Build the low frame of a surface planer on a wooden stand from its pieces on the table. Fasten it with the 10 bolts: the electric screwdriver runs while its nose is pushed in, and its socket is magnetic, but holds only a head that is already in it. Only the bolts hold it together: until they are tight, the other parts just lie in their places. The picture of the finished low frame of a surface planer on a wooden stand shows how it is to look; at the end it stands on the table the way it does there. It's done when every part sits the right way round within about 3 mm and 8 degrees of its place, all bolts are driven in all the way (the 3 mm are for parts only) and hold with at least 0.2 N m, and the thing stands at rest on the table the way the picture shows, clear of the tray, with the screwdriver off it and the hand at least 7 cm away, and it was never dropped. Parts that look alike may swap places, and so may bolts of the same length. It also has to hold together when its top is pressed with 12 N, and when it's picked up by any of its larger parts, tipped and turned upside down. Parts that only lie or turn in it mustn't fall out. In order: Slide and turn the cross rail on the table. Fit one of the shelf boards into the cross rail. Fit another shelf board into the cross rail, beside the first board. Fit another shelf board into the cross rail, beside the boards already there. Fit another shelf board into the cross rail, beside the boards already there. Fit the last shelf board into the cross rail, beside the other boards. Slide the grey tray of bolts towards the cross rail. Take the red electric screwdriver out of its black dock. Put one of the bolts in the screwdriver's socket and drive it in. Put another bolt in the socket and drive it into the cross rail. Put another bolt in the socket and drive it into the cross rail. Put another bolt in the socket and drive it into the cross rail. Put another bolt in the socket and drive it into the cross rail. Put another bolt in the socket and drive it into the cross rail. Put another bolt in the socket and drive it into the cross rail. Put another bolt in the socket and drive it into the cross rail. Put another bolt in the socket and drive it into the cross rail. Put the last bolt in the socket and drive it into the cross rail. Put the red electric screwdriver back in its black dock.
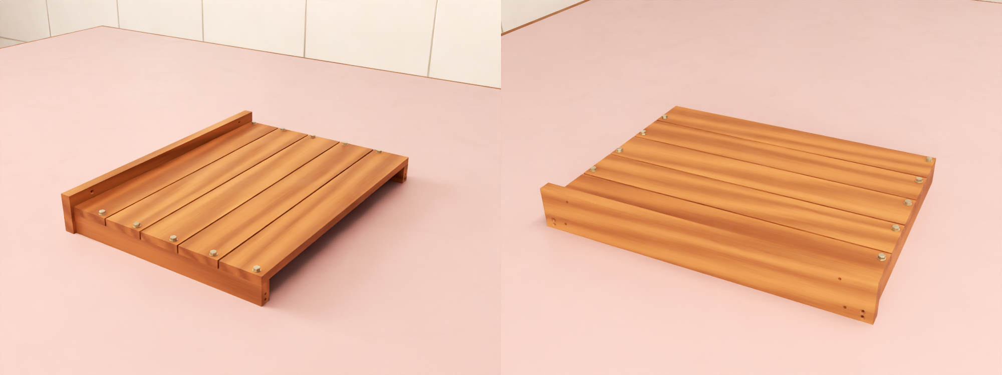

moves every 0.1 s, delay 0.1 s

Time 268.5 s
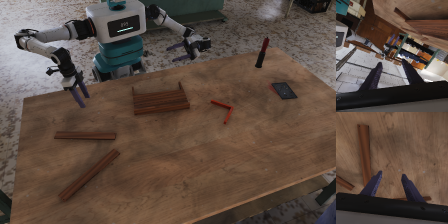C546 R393706472517599499508500600062e322645520 L500681544417495444543557430062e536704652

R505500464
R505500455500498500500
R504499452
R504499455499499500500
R504499463
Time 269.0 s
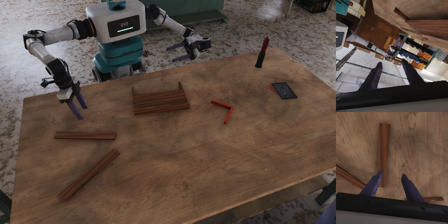C546 R395705450517599500506499600062e337642511 L500681544417495444543557430062e536704652

R502499474499499500500
R500499484
R500500493
hold
hold
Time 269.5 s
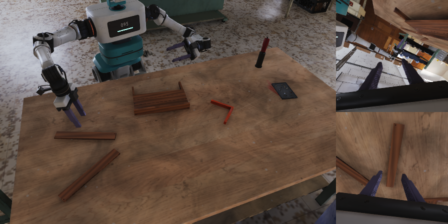C546 R395705439517599500504499600062e349643506 L500681544417495444543557430062e536704652

hold
hold
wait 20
R501503500
R502508500
R503516501
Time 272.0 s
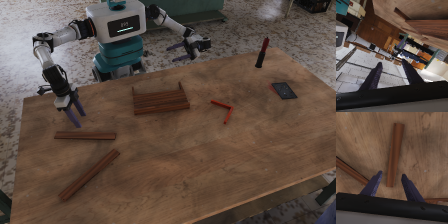C546 R396706439517599499505500600062e349643506 L500681544417495444543557430062e536704652

R504523503e496504500
R505529503499499500500
R505533502
R505533501
R505530500
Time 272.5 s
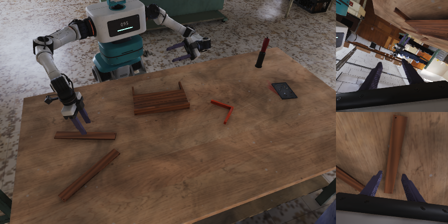C546 R398721441517599499504500600062e348647506 L500681544417495444543557430062e536704652

R505525499
R505520498
R504514499
R502509500
R501505500
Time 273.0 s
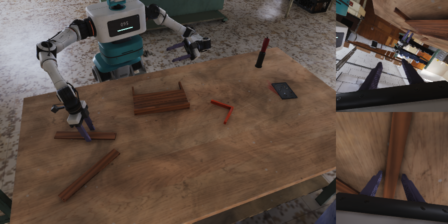C546 R400732440517599499504501600062e351653504 L500681544417495444543557430062e536704652

R501503499
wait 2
R500500500500500500460
R500500500500500500460
R500500500500500500460
hold
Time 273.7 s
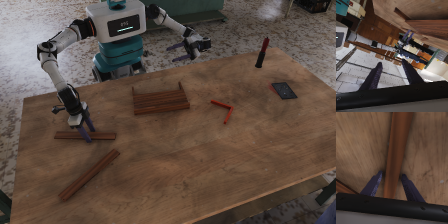C546 R401734440517599499504501600062e351654504 L500681544417495444543557430062e536704652

R500500500500500500460
R500500500500500500490
R500500500500500500490
R500498501500500500490
R500495501
R500489500
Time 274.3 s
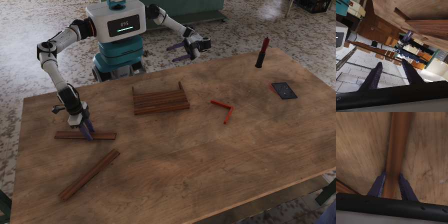C546 R401733440517599499504501600041e351653504 L500681544417495444543557430062e536704652

R501484500
R500482501
R499481501
R499485500
R500490499
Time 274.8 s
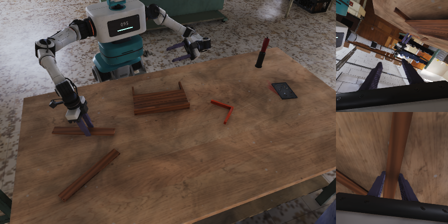C546 R401724440517599499504501600041e350650505 L500681544417495444543557430062e536704652

hold
R500498500
hold
R500500500
hold
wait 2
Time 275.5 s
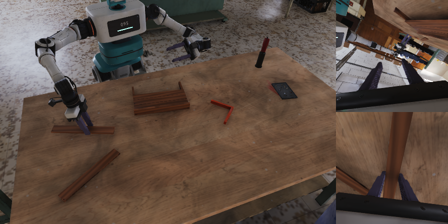C546 R401722440517599499504501600041e350649505 L500681544417495444543557430062e536704652

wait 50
R502498502500500499500 L501497499500500501500
R506495506501499497500 L503492496
R514491511501498495500 L506485491501499503500
R522488516502498492500e493495503 L508478485502499506500
R530484522503497489500 L512471480502498508500
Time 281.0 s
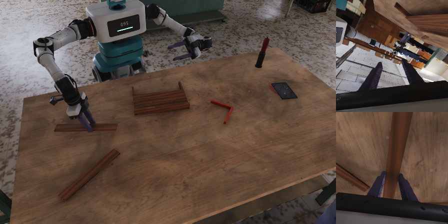C546 R405720444523597500502500600041e348649505 L502676541418492443541560431062e536703650

R535482527503497487500 L514465477503498508500
R538481531503497486500 L514461475503498509500
R537481532503496486500 L514460475503497509500
R537480531503496486500 L514460476503497509500e501493471
R537478528504496486500e495500502 L514460476502498510500
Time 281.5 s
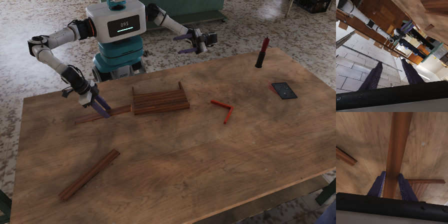C546 R425710459546589506495495600041e342648508 L509656528422483440533570436062e539699635

R538477528504496486500 L514464477502498509500
R539477529503496486500 L514469480502497508500
R538477531503496486500 L511475485502498506500
R537475531503496485500 L507484490501499504500
R537476531503496485500e501502500 L503492494
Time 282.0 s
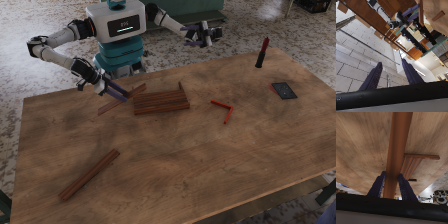C546 R447697475566573515486492599041e340649508 L516639517426474437524576440062e539693621

R537476530503496486500 L501497498500499501500
R536477530503496486500
R535478531503496486500 L500500500
R535478530503497486500
R536477530503496486500
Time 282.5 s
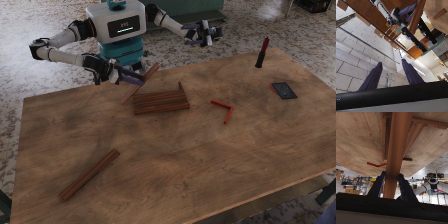C546 R467684492582552524477493597041e343651507 L516638516427473437524577440062e539692619

R536477530503496486500
R536478529503496486500e518509494
R533479526503497487500
R528481523503497488500
R521485518502498491500
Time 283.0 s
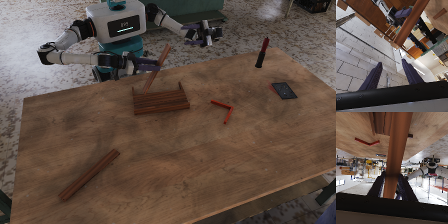C546 R487672507590529532468494595041e352656504 L516638516427473437524577440062e539692620

R513489513502499494500
R507494508501499496500
hold
hold
hold
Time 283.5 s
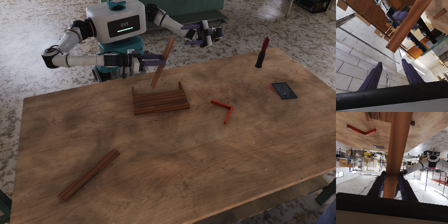C546 R492668512592520534466495594041e356660503 L516638516427473437524577440062e539692620

hold
R500500500
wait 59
R496499500499500499500 L496499501499500499500
R490499501498500498500 L491499503497500497500
R481498502497499495500 L484497505495500495500
R474497504495498493500 L476496508493501494500
R465497505494497491500 L470496510490501492500e498507504
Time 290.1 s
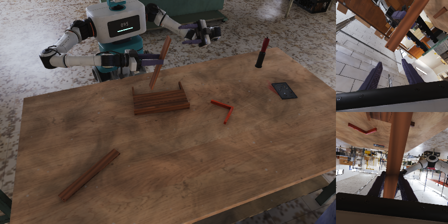C546 R488668513592518534466500594041e352662504 L513637518426473438527573437062e539693620

R459497506493496489500 L466497511488501490500
R458498507493496489500 L465497511488501490500
R460498507493496489500 L465496511488501490500
R463498507493497490500e469507517 L465496511488501490500
R468499506494497491500 L465496511489501490500e497503498
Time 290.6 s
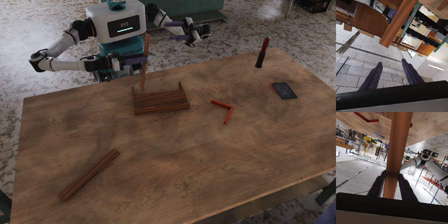C546 R466667516593505537463519591041e332672512 L494635524421474445537552423062e537697621

R477499504496497494500 L464495512489501490500
R486499502498498496500 L464495513488501490500
R494500501499499498500 L468498510489501491500
R498500500 L472498508491501492500
L479498507494501494500
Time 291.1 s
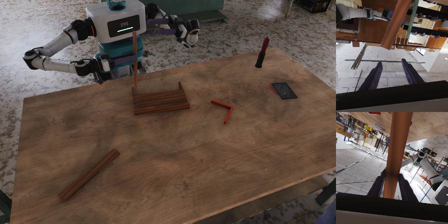C546 R455666518592498540462529588041e323672518 L475633530416478451543527414062e535699618

L488498504496501497500
L495499501
hold
L500500501500500500500
hold
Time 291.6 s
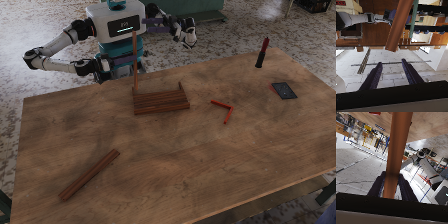C546 R455666518592499540462530588041e323672518 L469632532414479453544518412062e534699617

L500500500
hold
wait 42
R501500500 L501501501500500499500
R503500500500501502500 L505503503501499498500
R505499501500501506500 L511507506503498497500e509493514
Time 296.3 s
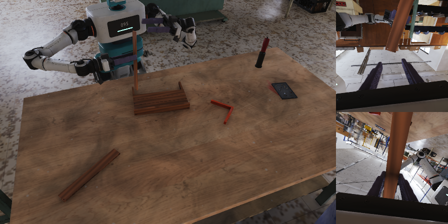C546 R455667518592499540462529588041e323672518 L469632533414480453544518412062e534699617

R509499504499501510500 L518513509505497494500
R512499505499502513500 L525519512506496491500
R515501505499502515500 L532524516508495489500
R516503505499503517500 L536527519509495488500
R516505505499503518500 L538527520509495488500
